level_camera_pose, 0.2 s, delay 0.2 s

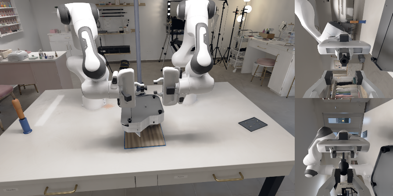R -34 376 809, 100 0 7, 0 100 0, 12. L 37 375 814, -100 0 -7, 0 100 0, 44. Camera 695, -1 47 88, 100 2 0
R491594452600500507500600500012 L509594453400500493500600500044

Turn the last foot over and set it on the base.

R491594452600500507500600500000 L506594453400500493500600500048
